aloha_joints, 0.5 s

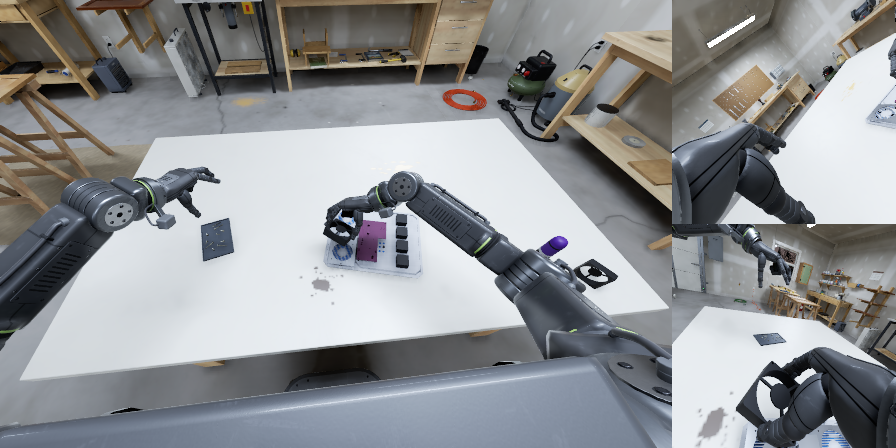R joints 38 35 -47 92 86 -60 -14, 488 -60 922, -31 35 -89, 61 79 10, 65, tips 13 3 105, 20 82 107, 5 79 105, -9 36 47, -19 35 43. L joints 23 62 -25 115 56 -45 13, 542 260 1027, 31 -14 -94, -85 40 -34, 79, tips 12 6 104, 20 -85 106, 5 -85 105, -8 -34 56, -18 -33 50. Torso joints 789. Base. Head -6 54. Camera 126 -7 1450, 58 -6 -81, -10 -99 0
[0.398, 1.077, -0.432, 2.007, 0.969, -0.788, 0.222, 0.98, 0.012, 0.006, 0.104, 0.020, -0.085, 0.106, 0.005, -0.085, 0.105, -0.008, -0.034, 0.056, -0.018, -0.033, 0.050, 0.660, 0.611, -0.826, 1.603, 1.495, -1.052, -0.243, 0.80, 0.013, 0.003, 0.105, 0.020, 0.082, 0.107, 0.005, 0.079, 0.105, -0.009, 0.036, 0.047, -0.019, 0.035, 0.043, 0.789, 0.000, 0.000, 0.000, -0.104, 0.942]

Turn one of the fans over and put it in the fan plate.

[0.397, 1.077, -0.431, 2.007, 0.970, -0.787, 0.222, 0.98, 0.012, 0.007, 0.104, 0.020, -0.085, 0.106, 0.005, -0.085, 0.105, -0.008, -0.034, 0.056, -0.018, -0.033, 0.050, 0.715, 0.577, -0.930, 1.571, 1.347, -1.070, -0.525, 0.62, 0.014, 0.014, 0.105, 0.020, 0.080, 0.107, 0.005, 0.072, 0.105, -0.009, 0.036, 0.047, -0.019, 0.035, 0.043, 0.789, 0.000, 0.000, 0.000, -0.104, 0.943]
